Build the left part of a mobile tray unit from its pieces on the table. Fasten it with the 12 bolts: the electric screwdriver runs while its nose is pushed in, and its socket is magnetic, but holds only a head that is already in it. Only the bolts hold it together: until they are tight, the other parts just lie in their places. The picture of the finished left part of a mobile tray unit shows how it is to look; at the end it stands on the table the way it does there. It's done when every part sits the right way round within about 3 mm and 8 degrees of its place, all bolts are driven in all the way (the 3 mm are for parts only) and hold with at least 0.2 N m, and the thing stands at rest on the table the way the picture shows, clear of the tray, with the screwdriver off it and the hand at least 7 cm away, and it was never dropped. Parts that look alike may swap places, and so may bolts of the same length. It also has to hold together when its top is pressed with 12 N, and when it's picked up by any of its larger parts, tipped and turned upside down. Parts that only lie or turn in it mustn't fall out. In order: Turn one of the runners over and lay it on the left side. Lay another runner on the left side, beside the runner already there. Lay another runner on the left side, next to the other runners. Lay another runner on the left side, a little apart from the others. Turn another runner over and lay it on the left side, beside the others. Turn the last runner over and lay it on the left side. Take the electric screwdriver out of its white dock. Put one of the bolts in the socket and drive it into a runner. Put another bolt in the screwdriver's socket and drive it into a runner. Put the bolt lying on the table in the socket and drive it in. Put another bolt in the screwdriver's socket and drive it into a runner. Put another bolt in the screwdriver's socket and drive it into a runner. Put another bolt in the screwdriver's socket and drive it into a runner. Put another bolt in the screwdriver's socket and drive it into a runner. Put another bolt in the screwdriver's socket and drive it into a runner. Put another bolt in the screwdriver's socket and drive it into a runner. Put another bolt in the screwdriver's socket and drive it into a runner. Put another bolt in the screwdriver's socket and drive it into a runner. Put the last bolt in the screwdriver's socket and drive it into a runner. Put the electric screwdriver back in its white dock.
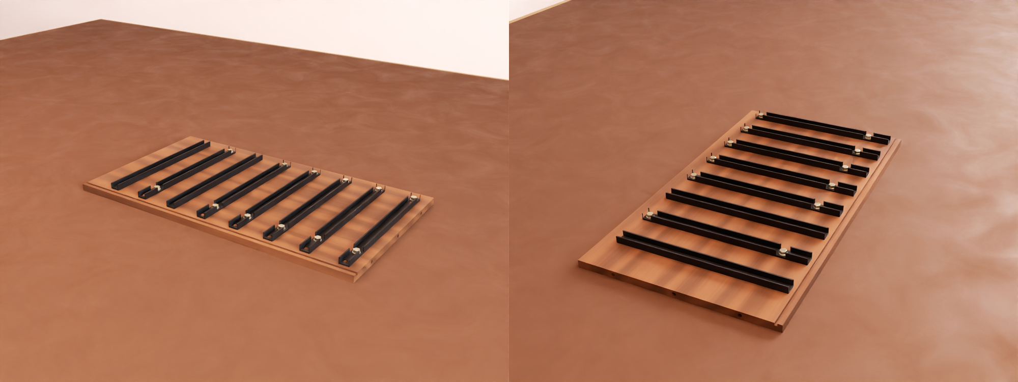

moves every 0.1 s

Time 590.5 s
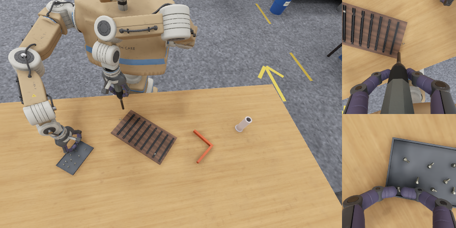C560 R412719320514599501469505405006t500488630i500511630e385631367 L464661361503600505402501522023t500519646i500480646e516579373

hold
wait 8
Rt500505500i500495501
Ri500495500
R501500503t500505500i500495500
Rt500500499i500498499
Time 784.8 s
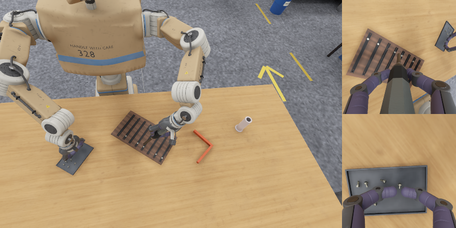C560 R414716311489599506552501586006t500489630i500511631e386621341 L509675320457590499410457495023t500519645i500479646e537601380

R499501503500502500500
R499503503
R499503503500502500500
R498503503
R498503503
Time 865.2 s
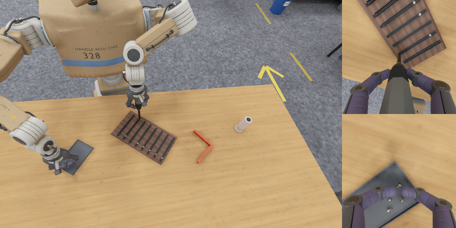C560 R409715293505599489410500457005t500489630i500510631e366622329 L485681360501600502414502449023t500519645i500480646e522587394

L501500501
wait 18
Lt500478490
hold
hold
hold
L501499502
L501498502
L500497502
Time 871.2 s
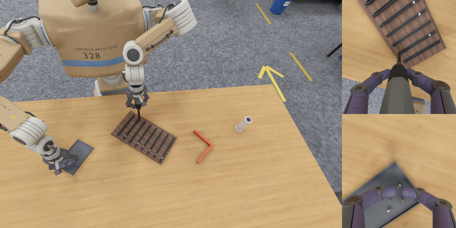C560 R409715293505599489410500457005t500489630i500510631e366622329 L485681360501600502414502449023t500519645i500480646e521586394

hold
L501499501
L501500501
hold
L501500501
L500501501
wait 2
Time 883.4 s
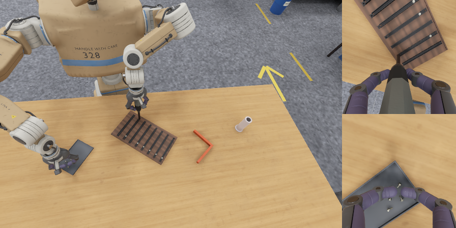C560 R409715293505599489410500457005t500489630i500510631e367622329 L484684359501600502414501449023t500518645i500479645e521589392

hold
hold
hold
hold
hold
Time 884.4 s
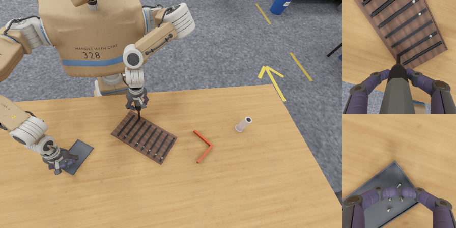C560 R409715293505599489410500457005t500489630i500510631e367622329 L484684359501600502414501449022t500518645i500479645e521589392

L502505503
L502501503500500501500
L503498503499500503500
L507498506496500506500
L512500509494500510500
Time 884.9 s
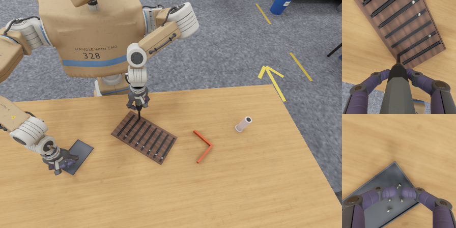C560 R409715293505599489410500457005t500489630i500510631e367622329 L486683360497600500414497449023t500518645i500479646e526589394

L515501510494500512500
L515502510494500512500
L514503509494500512500
L514504510493500512500
L514505510493500512500
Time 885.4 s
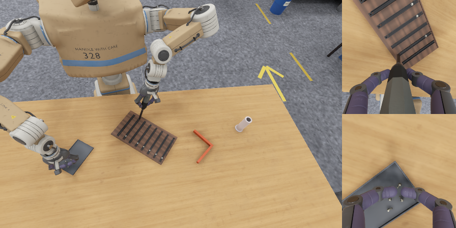C560 R409715293505599489410500457005t500489630i500510631e366622329 L492684364477596487417474451023t500518645i500479646e548593405

L513505510494500512500
L511501508495500510500
L508494507496501507500
L506485505498501504500
L504477503
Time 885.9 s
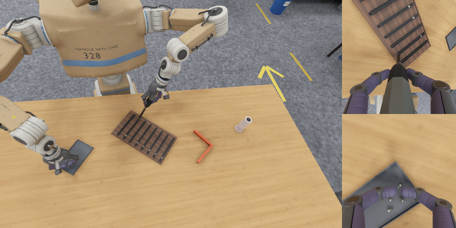C560 R409715293505599489410500457005t500489630i500510631e366622329 L497683367463591480421458455023t500519645i500479646e561599417

L502476502e499488509
L500480501
L499487501
hold
hold
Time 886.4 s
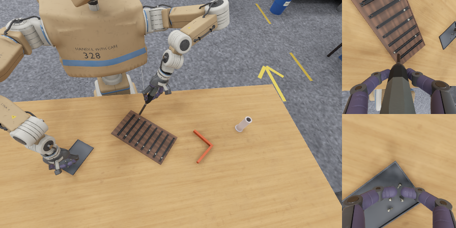C560 R409715293505599489410500457005t500489630i500510631e366622329 L498675368463591480421458455023t500519645i500479646e561595421

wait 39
R499499501
R499502501
R499504501
R499504501
R499502501
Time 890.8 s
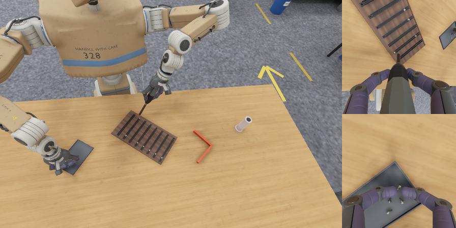C560 R409717293505599489410500457005t500489630i500510631e367623329 L498675368463591480421458455023t500519645i500479646e561595421

R500502501
R500502501
R499502502
R499501502
R499501501
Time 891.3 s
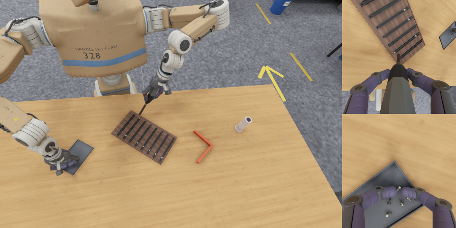C560 R409719293505599489410500457005t500489630i500510631e367624329 L498675368463591480421458455023t500519645i500479646e561595421

R500502501
hold
R499499501t500499501
Ri500501501
hold
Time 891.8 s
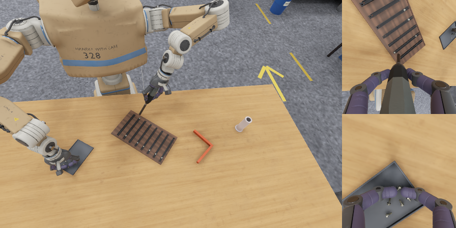C560 R409719293505599489410499457005t500489630i500510630e367624329 L498675368463591480421458455023t500519645i500479646e561595421

R500499501t500499501
hold
Ri500502501
Rt500498501
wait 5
Rt500499502
hold
hold
hold
Rt500504501i500496500
Rt500505500i500495500
Ri500495500
R499499501t500499500i500499500
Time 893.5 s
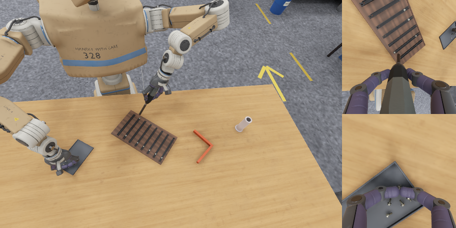C560 R409719293505599489410500457000t500493630i500508631e367624329 L498675368463591480421458455023t500519645i500479646e561595421

Rt500501499i500496498
Rt500503497i500494496
Rt500504498
Ri500495497
R500499501
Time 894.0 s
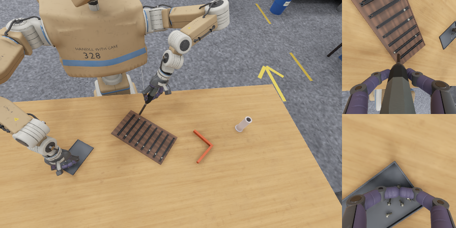C560 R409719293505599489410500457000t500493629i500506630e367624329 L498675368463591480421458455023t500519645i500479646e561595421

hold
hold
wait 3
R499499502
R499496501
R498492501
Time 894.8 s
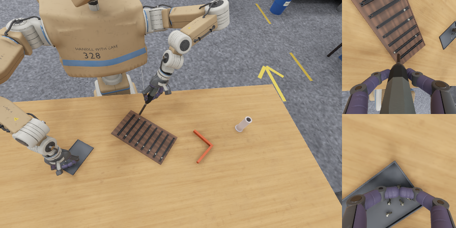C560 R409718293505599489410499457000t500493630i500507630e367624329 L498675368463591480421458455023t500519645i500479646e561595421

R499490501
R500491502
R500494502
hold
hold
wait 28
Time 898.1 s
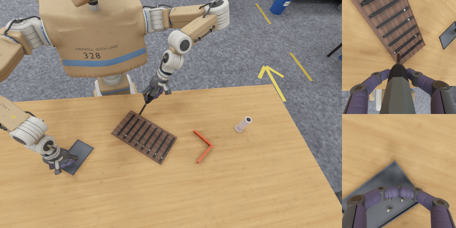C560 R409715293505599489410500457000t500493630i500507630e366622329 L498675368463591480421458455023t500519645i500479646e561595421

R500492501500501499500 L494495500501501498500
R500482501500502499500 L485491498502502495500
R502479504502510497500 L476485496503503491500
R506483509506520493500 L469481496505504488500
R509488512508528489500 L464479495506504486500
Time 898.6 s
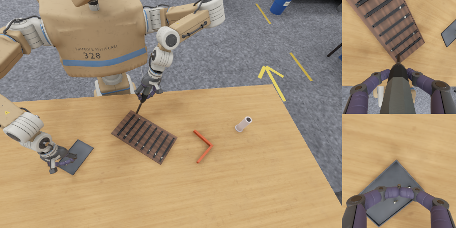C560 R410709295509599491405506471000t500493630i500507630e364619330 L490670366473595486415469456023t500519645i500479646e549587411

R511492514509532488500 L461479494506504486500
R512493515509534488500 L461481494506505486500
R514494516510535487500 L463482495505505486500
R515493516512535488500 L469485497504504489500
R514494515514534489500 L477488498503502492500
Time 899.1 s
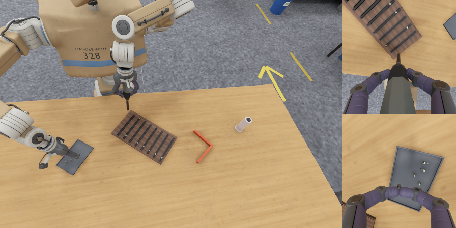C560 R417706302527596499409526533000t500493630i500507630e355624331 L471662362496600499408495461023t500519645i500480646e515576400

R515495515516532490500 L488493499502501495500
R515494516517533490500
R513494516517532490500 L500498501
R513495515518532490500
R513495515520531491500
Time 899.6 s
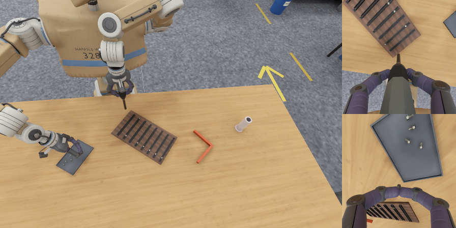C560 R424704310544590506449519584000t500493630i500507630e348631333 L468660361500600501407500462023t500519645i500480646e508576400

R514494515522530492500
R514494514523529493500
R514494515524528493500
R514495515525528493500
R513496516526527494500
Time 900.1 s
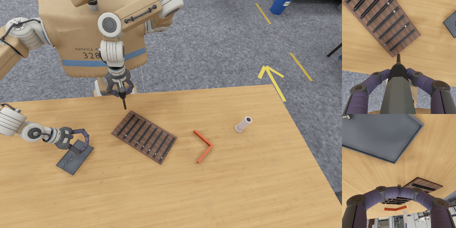C560 R431701318559579515499482598000t500493630i500506630e344638336 L468660361500600501407500462023t500519645i500480646e508576400

R514497516527526495500
R514498517529525495500
R514499516529524495500
R514500515529523496500
R514500515530522496500
